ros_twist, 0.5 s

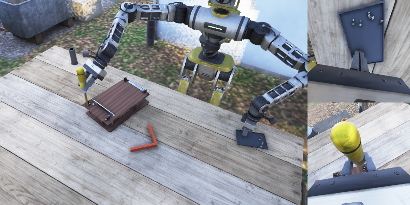R 666 -445 206, 72 -27 -64, -34 -94 0, 33. L 389 328 15, 0 0 -100, 99 -13 0, 2. Base. Camera 1273 182 921, -66 -28 -70, -44 90 6

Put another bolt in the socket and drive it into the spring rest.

right_twist: {linear: {x: 0.000, y: 0.000, z: 0.000}, angular: {x: 0.00, y: 0.00, z: 0.00}}
right_gripper: {position: 0.024}
left_twist: {linear: {x: -0.001, y: 0.004, z: 0.050}, angular: {x: 0.00, y: 0.00, z: 0.00}}
left_gripper: {position: 0.000}
cmd_vel: {linear: {x: 0.000, y: 0.000}, angular: {z: 0.000}}
